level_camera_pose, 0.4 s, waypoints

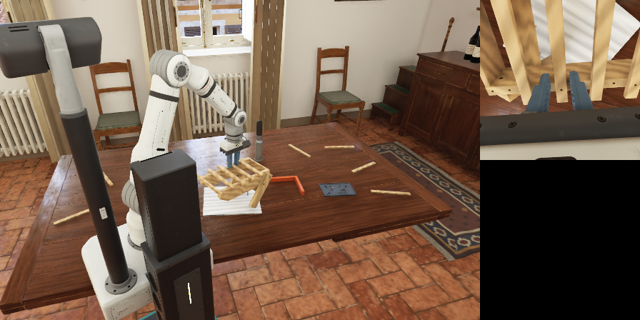R -32 703 1167, -5 100 6, -77 0 -64, 25. Base. Camera 874, 0 50 86, 100 0 0
R492676542495600506423500436025 B500500500

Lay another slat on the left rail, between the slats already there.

R492674542495600506423500436020
